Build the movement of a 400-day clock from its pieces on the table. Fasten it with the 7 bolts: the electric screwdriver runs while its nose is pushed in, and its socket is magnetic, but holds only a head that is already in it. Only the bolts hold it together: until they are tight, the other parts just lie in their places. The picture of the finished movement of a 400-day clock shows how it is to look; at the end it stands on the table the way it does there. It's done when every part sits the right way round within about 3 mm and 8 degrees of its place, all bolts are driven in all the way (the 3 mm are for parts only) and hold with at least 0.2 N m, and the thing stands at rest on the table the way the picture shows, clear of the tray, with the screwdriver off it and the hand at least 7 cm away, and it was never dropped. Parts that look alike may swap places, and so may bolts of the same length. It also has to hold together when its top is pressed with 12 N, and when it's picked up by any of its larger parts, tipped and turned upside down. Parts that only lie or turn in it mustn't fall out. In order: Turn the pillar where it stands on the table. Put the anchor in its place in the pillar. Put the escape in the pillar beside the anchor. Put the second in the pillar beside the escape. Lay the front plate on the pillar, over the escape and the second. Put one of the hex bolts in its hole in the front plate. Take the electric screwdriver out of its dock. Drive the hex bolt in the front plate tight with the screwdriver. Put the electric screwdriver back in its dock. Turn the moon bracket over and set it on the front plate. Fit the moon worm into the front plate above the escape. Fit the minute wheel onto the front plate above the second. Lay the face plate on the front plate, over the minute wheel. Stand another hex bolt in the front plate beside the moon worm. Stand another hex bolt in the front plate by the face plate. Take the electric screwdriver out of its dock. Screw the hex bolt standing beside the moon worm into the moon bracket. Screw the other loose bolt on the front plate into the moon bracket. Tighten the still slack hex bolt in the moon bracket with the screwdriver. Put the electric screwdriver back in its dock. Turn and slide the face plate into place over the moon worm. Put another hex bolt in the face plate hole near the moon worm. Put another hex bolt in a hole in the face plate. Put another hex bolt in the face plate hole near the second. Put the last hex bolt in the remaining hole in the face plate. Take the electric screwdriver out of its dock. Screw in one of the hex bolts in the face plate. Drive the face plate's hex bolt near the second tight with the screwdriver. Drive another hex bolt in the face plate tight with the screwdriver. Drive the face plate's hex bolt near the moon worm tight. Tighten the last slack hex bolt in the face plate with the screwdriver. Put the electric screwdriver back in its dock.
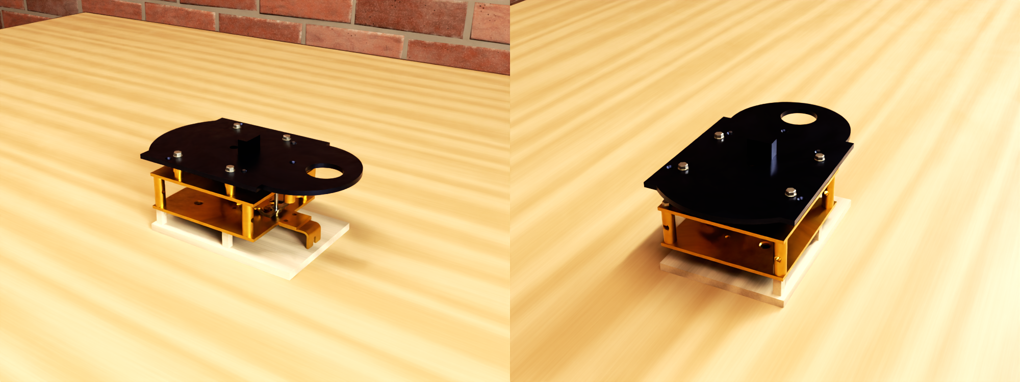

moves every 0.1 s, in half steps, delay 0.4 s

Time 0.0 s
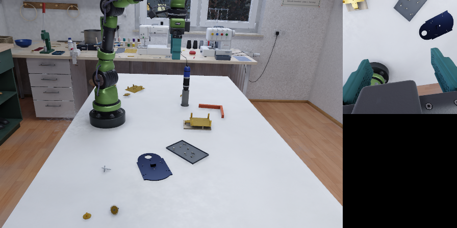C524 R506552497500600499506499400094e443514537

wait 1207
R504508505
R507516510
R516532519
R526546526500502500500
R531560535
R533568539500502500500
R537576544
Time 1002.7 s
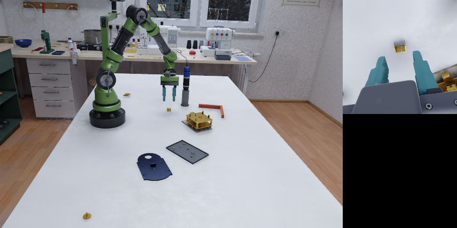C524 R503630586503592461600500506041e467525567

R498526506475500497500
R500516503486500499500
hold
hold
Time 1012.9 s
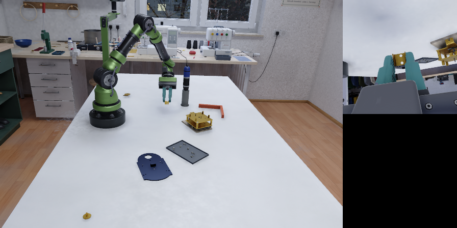C524 R499625577497575434600498494020e465525569

R513500472547534482500
R516500472547534480500
R516500472545534476500
R518500471544534473500
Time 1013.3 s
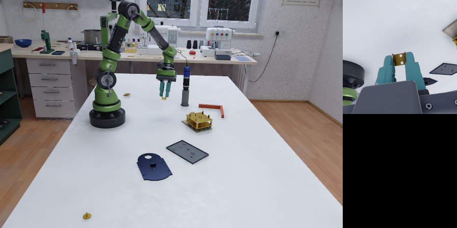C524 R497619569492593464596497471020e451516553

R526500472543532472500
R537500473538530471500
R553500474534530470500
R572504476530528472500
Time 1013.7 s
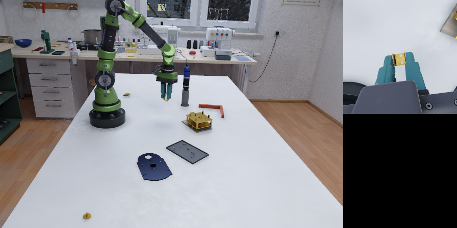C524 R500619562504600499584496446020e438513547

R586506476527526473500
R598506477523524472500
R588512480519520474500
R565518488514514481500
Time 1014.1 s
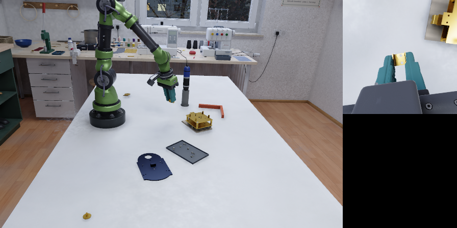C524 R509619556528593523569497427020e439513544

R541522495508510489500
R519526501
R505524504
R502516501
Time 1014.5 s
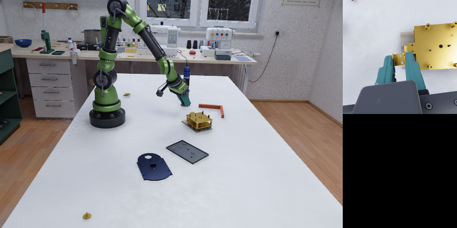C524 R528622551549582531555498417020e453516541

R500508500
hold
hold
hold
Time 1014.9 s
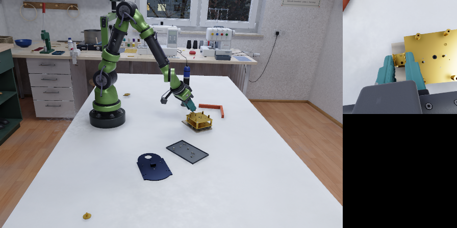C524 R532627551552579531553498415020e458518539

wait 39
R500504497
R498506496502500501500
hold
R501500498
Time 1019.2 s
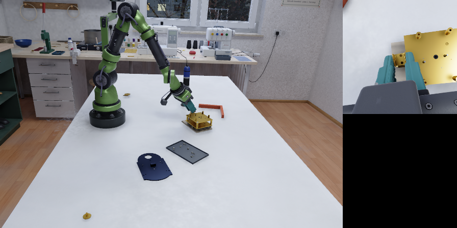C524 R532628551552579531553498415020e459518539

hold
hold
hold
hold
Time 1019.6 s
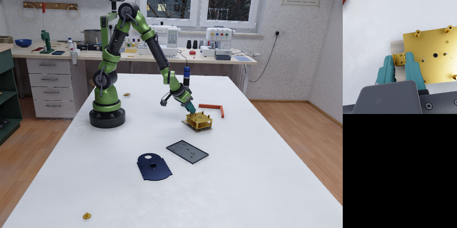C524 R532629550552579532553499415020e459518539

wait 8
R500502500
R500504500
hold
hold
hold
hold
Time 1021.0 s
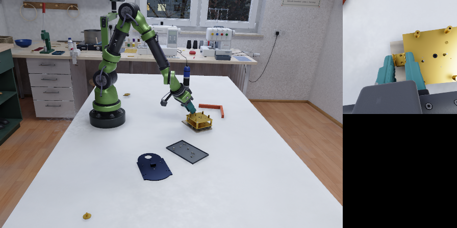C524 R532629550552579532553499415020e460518539

hold
hold
hold
hold
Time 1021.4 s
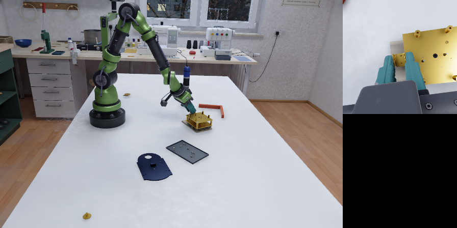C524 R532629550552579532553499415020e460518539

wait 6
R500502500500500500508
hold
hold
hold
hold
R500500500
hold
hold
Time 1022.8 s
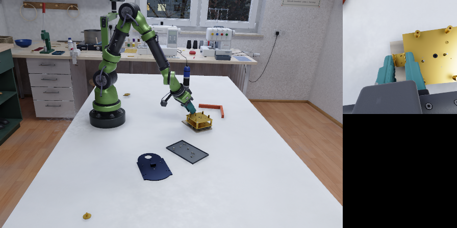C524 R532629550552579532553499415028e460518538

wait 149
R500498500
R500496500
R500490500
R500482500
R497472500
R489464505498502503500
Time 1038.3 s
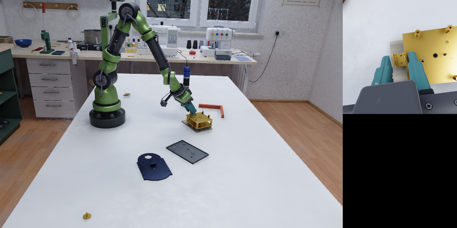C524 R532629550552579532553499415028e459518539

R473464513497504508503
R447478526493506513500
R427490533491510519505
R425494535490512520500
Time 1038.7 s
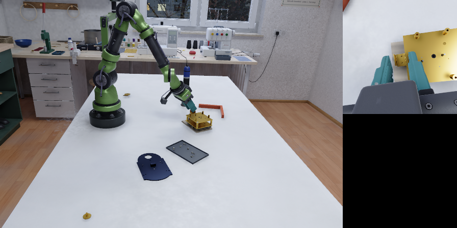C524 R531624550552580531553499415028e454516540

R433494535490512520500
R436496537492512521503
R438498541491514526500
R440500548488516531500
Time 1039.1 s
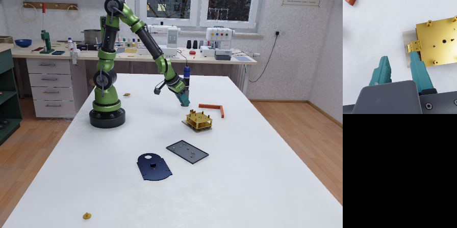C524 R519620556545586524548500412033e439513545

R441500558486518537503
R442500569484522543500
R439498577485524548503
R434498581487526552500
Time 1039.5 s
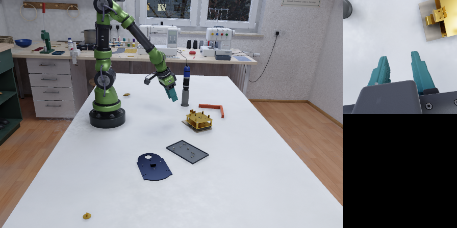C524 R505619565531594514540501408036e431512546

R429498582490528555503
R420498583493528557500e584520521
R416498582497528559500
R415496577498528558500
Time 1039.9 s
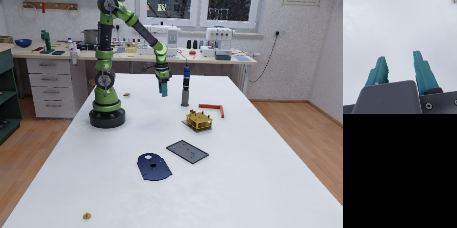C524 R492618580500600500524500403042e442513550

R417500571500526554505
R419506567505524551500
R425518566507524545500
R433530568508522540500
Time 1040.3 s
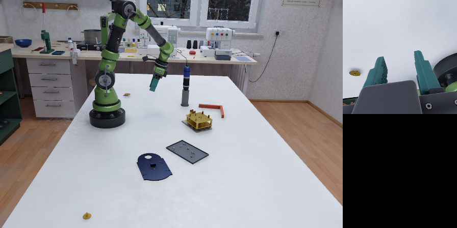C524 R475617598459591499503500400045e458518555

R442544569507520537500
R450558572507518532500
R460562569507514527500
R467558563508512520500
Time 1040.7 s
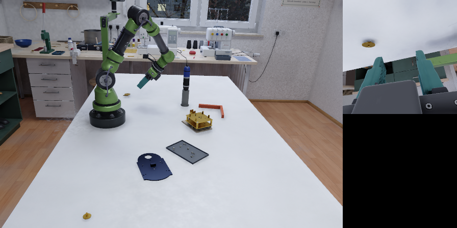C524 R458620613430571510485500401050e471526560

R478546548507510515500
R487530532504508508500
R494516515502506504500
R498506506
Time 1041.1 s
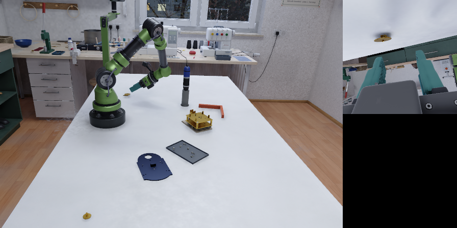C524 R447631628417552521475499403050e486542570

hold
hold
hold
hold
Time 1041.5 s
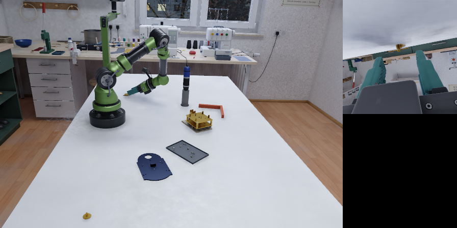C524 R444637634415546526471499404050e489548573

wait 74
R500502500500500500497
R493504503
R484506505502500501500
R478508506502500501497
R478510506
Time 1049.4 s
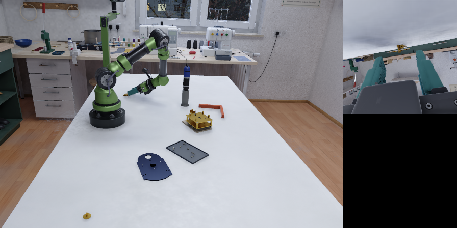C524 R444637634415546526470500405050e489548573

R481508506
R485508504
R489506502
hold
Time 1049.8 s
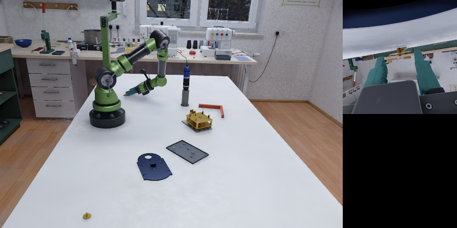C524 R440639635415546527470500405045e489550575

R500500500
R503500500500500500497
hold
R500500500
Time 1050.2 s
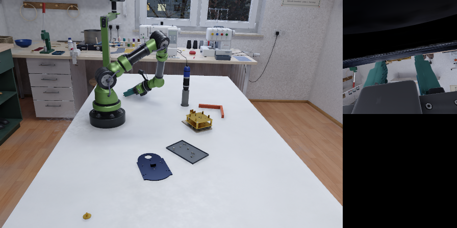C524 R438640636415546527470500405045e489550576

hold
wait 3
R500500500500500500497
hold
R500500500500500500497
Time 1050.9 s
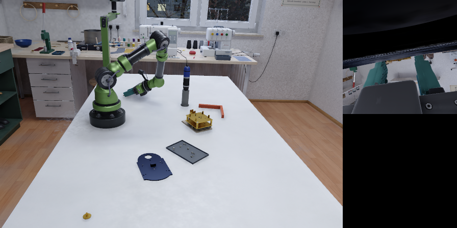C524 R438640636415546527470500405045e489550576

hold
R500500500500500500497
hold
hold
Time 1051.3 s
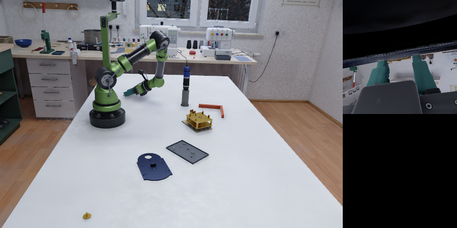C524 R438640636415546527470500405036e489550576

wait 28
R500498500
R500492500
R500484500
R503474500
R510460497497504493500
R525444486490514480500
R540436475483522468500
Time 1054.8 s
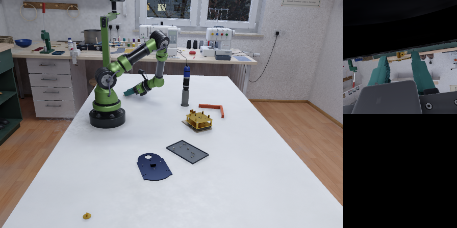C524 R438639636415546527470500405036e488549575

R548440471481526462500
R554450470479528460500
R558462468475530460500
R563476464471532459500
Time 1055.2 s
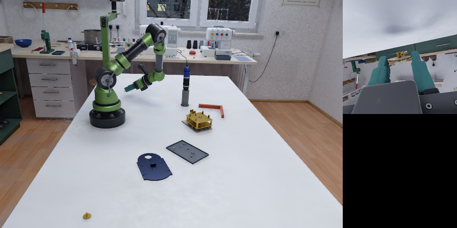C524 R442629634422555530463499407036e477532568

R565490461465532460500
R567498459462534460500
R566502457461534462500
R566502457460532463500
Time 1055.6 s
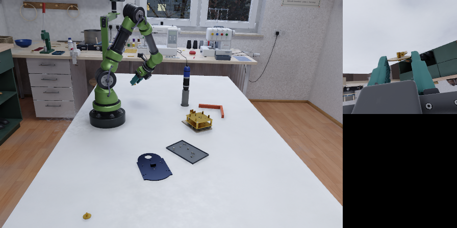C524 R454619627451581532443498418036e453517559

R564502455457532467500
R564504453455532470500
R564506450451534472500
R559510449450534474500
